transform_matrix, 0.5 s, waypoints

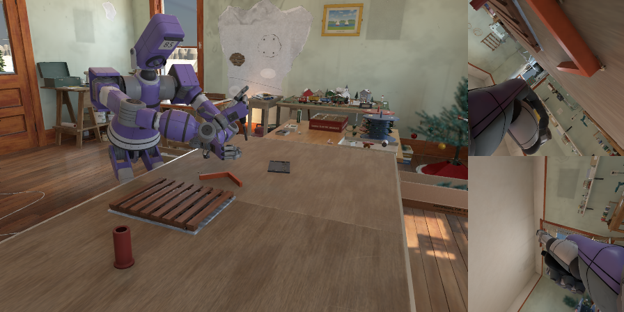R 554 221 1091, -53 69 49, 84 49 22, 0, tips 67 95 79, 21 34 77, 5 30 65, -11 29 63. L 612 186 870, 59 81 3, -80 58 15, 0, tips 16 -43 106, 19 -50 108, 7 -45 65, -10 -42 58. Base. Camera 1610 -568 1237, -78 56 -29, 57 82 2
right matrix: 0.090 0.841 -0.533 0.554 -0.531 0.494 0.689 0.221 0.843 0.221 0.491 1.091; gripper: 0.000; thumb: 0.067 0.095 0.079; index: 0.021 0.034 0.077; middle: 0.005 0.030 0.065; ring: -0.011 0.029 0.063
left matrix: -0.107 -0.799 0.591 0.612 0.114 0.581 0.806 0.186 -0.988 0.153 0.029 0.870; gripper: 0.000; thumb: 0.016 -0.043 0.106; index: 0.019 -0.050 0.108; middle: 0.007 -0.045 0.065; ring: -0.010 -0.042 0.058
base: 0.000 0.000 0.000

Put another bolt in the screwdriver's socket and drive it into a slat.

right matrix: 0.088 0.841 -0.535 0.554 -0.529 0.494 0.690 0.221 0.844 0.222 0.488 1.091; thumb: 0.064 0.096 0.079; index: 0.021 0.034 0.073; middle: 0.005 0.032 0.062; ring: -0.011 0.031 0.062
left matrix: -0.066 -0.918 0.391 0.625 0.090 0.385 0.918 0.187 -0.994 0.096 0.057 0.871; thumb: 0.019 -0.052 0.100; index: 0.022 -0.041 0.102; ring: -0.010 -0.042 0.059
